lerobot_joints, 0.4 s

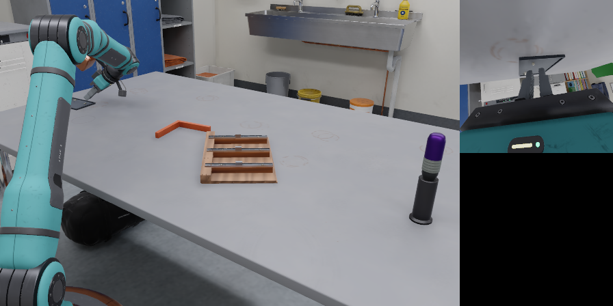R joints -54 33 79 54 70 -103, 466 838 39, -55 53 -65, -69 -72 0, 12. Base. Camera 40 -858 526, 49 77 -41, 84 -54 -1
{"j1.pos": -53.8, "j2.pos": 33.2, "j3.pos": 78.9, "j4.pos": 53.7, "j5.pos": 70.1, "j6.pos": -103.0, "grip.pos": 11, "forward.pos": 0.0, "left.pos": 0.0, "turn_left.pos": 0.0}

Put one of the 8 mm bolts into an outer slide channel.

{"j1.pos": -54.0, "j2.pos": 34.7, "j3.pos": 76.8, "j4.pos": 52.8, "j5.pos": 73.1, "j6.pos": -104.5, "grip.pos": 11, "forward.pos": 0.0, "left.pos": 0.0, "turn_left.pos": 0.0}
